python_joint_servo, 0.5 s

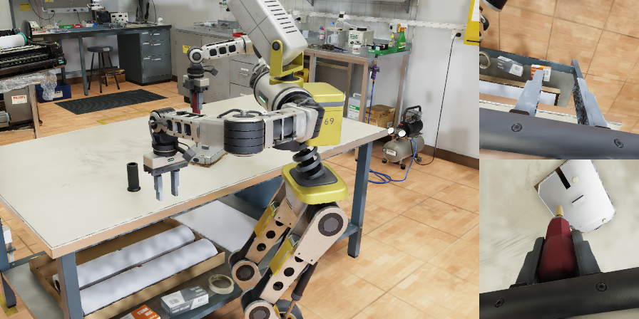R joints 41 117 -47 112 107 -80 -32, 266 -508 217, 0 -2 -100, -56 83 -2, 32. L joints 101 49 -103 110 95 -84 1, 421 196 163, 1 0 -100, 86 51 1, 38. Torso joints 373. Base. Camera 454 1394 730, -18 -91 -37, -98 19 1
right.servo_j([0.709, 2.040, -0.814, 1.956, 1.862, -1.395, -0.561])
right.gripper.move(0.032)
left.servo_j([1.761, 0.850, -1.791, 1.912, 1.659, -1.458, 0.012])
left.gripper.move(0.038)
torso.move(0.373)
base.move(0.000, 0.000, 0.000)

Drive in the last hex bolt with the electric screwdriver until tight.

right.servo_j([0.709, 2.040, -0.828, 1.964, 1.857, -1.381, -0.557])
right.gripper.move(0.022)
left.servo_j([1.762, 0.848, -1.791, 1.911, 1.660, -1.459, 0.012])
